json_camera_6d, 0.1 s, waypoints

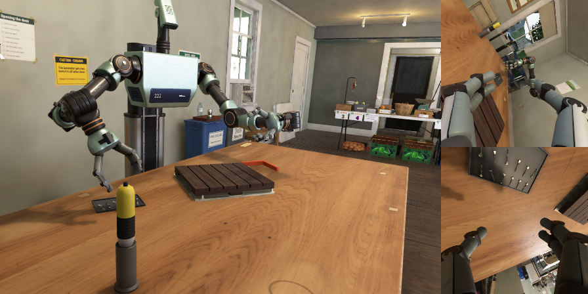R -281 84 905, 45 87 21, 54 -45 71, 89, tips 0 -56 146, 12 51 147, -12 49 147. L 126 -80 1159, -75 14 -65, -30 -94 14, 65, tips 0 42 145, 12 -40 147, -12 -41 146. Base. Camera 1168, 5 -98 -21
{"right": {"position": [-0.281, 0.084, 0.905], "rotation": [-0.712, 0.212, 0.669, 0.537, -0.449, 0.714], "gripper": 0.089, "thumb": [0.000, -0.056, 0.146], "index": [0.012, 0.051, 0.147], "middle": [-0.012, 0.049, 0.147]}, "left": {"position": [0.126, -0.080, 1.159], "rotation": [0.591, -0.304, -0.747, -0.302, -0.942, 0.145], "gripper": 0.065, "thumb": [0.000, 0.042, 0.145], "index": [0.012, -0.040, 0.147], "middle": [-0.012, -0.041, 0.146]}, "base": [0.000, 0.000, 0.000]}

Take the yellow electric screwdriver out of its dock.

{"right": {"position": [-0.259, 0.078, 0.868], "rotation": [-0.350, 0.038, 0.936, 0.644, -0.716, 0.270], "gripper": 0.071, "thumb": [0.000, -0.046, 0.146], "index": [0.012, 0.040, 0.147], "middle": [-0.012, 0.041, 0.147]}, "left": {"position": [0.126, -0.080, 1.159], "rotation": [0.589, -0.309, -0.746, -0.310, -0.940, 0.144], "gripper": 0.066, "thumb": [0.000, 0.042, 0.145], "index": [0.012, -0.041, 0.147], "middle": [-0.012, -0.041, 0.147]}, "base": [0.000, 0.000, 0.000]}
